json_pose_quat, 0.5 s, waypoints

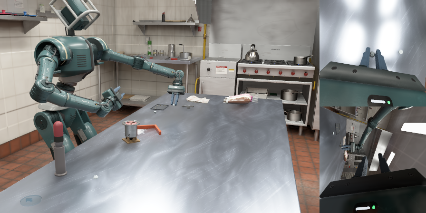R 358 -57 223, -1 97 25, -48 -23 84, 32. L 531 405 74, 0 -55 -83, -100 3 -1, 17. Base. Camera 1100 -1589 553, -31 92 -24, 95 32 1
{"right": {"position": [0.358, -0.057, 0.223], "rotation": [0.194, -0.158, 0.590, 0.768], "gripper": 0.032}, "left": {"position": [0.531, 0.405, 0.074], "rotation": [0.203, 0.667, -0.687, 0.206], "gripper": 0.017}, "base": [0.000, 0.000, 0.000]}

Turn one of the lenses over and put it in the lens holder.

{"right": {"position": [0.358, -0.021, 0.233], "rotation": [0.194, -0.157, 0.590, 0.768]}, "left": {"position": [0.481, 0.299, 0.126], "rotation": [0.318, 0.552, -0.704, 0.315], "gripper": 0.012}}
